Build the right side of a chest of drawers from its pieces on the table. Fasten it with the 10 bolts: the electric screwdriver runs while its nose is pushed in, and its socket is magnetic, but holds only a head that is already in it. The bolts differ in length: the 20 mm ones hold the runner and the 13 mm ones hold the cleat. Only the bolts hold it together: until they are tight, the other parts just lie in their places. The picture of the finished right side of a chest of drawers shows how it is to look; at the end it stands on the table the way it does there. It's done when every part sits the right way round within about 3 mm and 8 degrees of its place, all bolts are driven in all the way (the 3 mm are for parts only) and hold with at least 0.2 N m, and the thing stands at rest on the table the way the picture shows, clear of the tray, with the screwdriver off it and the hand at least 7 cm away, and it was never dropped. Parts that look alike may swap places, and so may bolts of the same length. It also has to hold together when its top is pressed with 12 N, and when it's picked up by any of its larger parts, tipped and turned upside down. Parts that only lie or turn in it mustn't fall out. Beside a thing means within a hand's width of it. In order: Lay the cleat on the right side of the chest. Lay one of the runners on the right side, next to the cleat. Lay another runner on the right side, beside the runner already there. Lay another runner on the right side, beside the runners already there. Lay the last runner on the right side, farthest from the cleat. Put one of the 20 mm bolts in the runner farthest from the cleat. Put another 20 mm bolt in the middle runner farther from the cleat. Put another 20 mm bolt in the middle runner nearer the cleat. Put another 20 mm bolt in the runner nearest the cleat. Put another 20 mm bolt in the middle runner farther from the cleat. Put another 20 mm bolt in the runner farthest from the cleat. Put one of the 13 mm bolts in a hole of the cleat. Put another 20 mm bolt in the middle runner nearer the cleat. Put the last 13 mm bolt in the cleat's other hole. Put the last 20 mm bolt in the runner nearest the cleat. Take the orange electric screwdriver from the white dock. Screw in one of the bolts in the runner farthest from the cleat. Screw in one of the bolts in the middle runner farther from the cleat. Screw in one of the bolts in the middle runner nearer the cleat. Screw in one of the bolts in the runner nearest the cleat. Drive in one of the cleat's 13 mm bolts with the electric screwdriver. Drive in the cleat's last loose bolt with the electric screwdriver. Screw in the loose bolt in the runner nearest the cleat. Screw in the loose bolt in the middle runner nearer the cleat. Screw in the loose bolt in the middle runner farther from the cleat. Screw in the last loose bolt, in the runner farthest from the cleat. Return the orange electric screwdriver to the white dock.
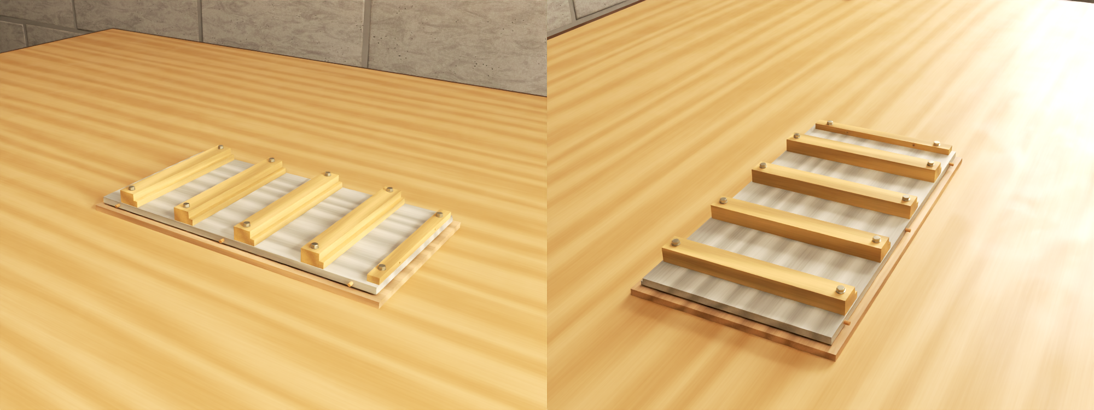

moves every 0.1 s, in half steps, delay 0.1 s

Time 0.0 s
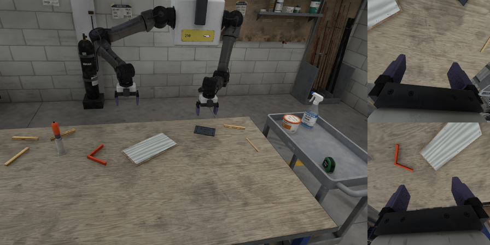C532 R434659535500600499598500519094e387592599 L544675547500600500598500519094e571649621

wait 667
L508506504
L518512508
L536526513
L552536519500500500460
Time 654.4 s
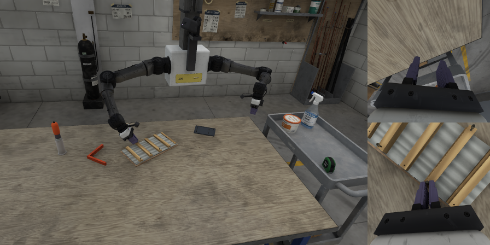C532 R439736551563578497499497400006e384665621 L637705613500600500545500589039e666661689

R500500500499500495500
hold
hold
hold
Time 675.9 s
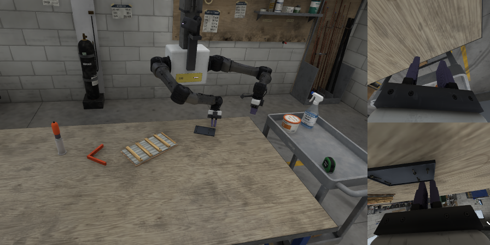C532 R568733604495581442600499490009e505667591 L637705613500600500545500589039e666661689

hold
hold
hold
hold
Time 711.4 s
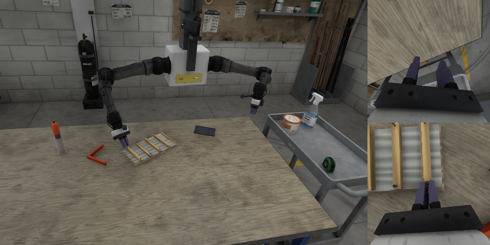C532 R427735540544577453434492426006e380662628 L637705613500600500545500589039e666662689

R500500500495500497500
R502502501491500492500
R502504501488500488500
R502504501488500488500
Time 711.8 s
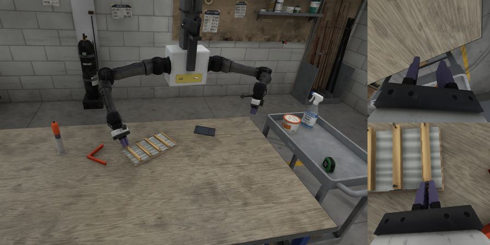C532 R427736540547572449433491426006e379662630 L637705613500600500545500589039e666662689

R500504500490500489500
R500506500492500493500
hold
hold
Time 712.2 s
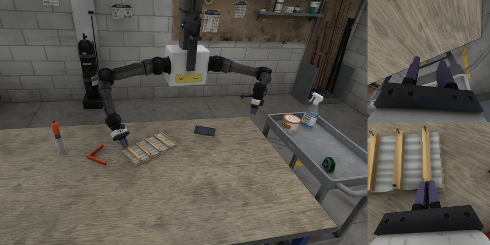C532 R426737540551566444433490427006e379664631 L637705613500600500545500589039e666662689

R501502498500500500514
R501502498500500500503
R500500500500500500508
hold
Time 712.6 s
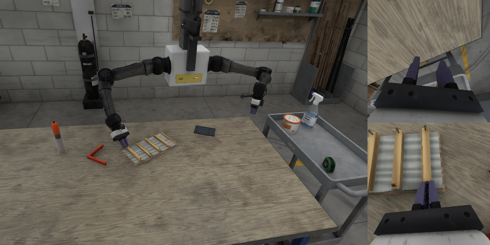C532 R426737540551566444433490427009e379664630 L637705613500600500545500589039e666662689

hold
R500496500
R500490500
R505482503499496502500
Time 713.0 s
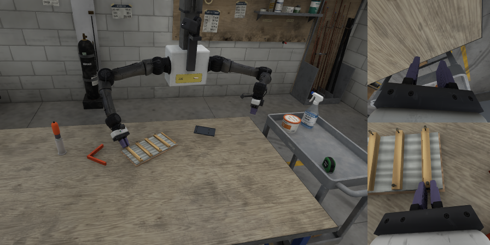C532 R427736540551566444433490427014e379663631 L637705613500600500545500589039e666662689

R513472506495490504500
R531468514491476506500
R549468523487460511500
R567474531481446516500
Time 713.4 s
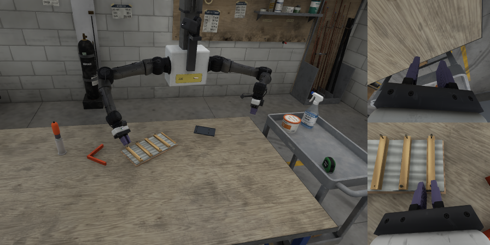C532 R431731542555565448443484420014e378661632 L637705613500600500545500589039e666662689

R578482540477436519500
R585488545472430518500
R585492545471428517500
R586496543468428514500
